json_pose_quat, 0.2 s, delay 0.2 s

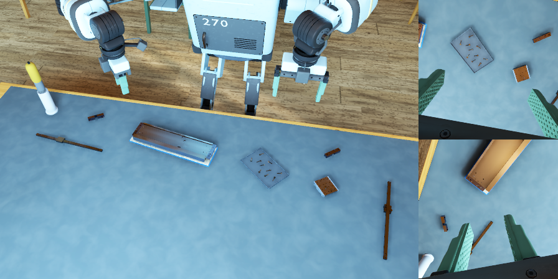R 486 -278 271, 0 0 -100, 75 66 0, 42. L 483 253 322, 0 0 -100, 0 100 0, 110. Base. Camera 1267 165 1013, -63 -13 -76, -20 98 -1
{"right": {"position": [0.486, -0.278, 0.271], "rotation": [0.000, 0.415, 0.910, -0.001], "gripper": 0.042}, "left": {"position": [0.483, 0.253, 0.322], "rotation": [0.002, -0.001, 1.000, -0.002], "gripper": 0.110}, "base": [0.000, 0.000, 0.000]}

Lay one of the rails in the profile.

{"right": {"position": [0.502, -0.353, 0.215], "rotation": [-0.002, 0.684, 0.730, -0.001]}, "left": {"position": [0.482, 0.254, 0.321], "rotation": [0.001, -0.001, 1.000, -0.001]}}
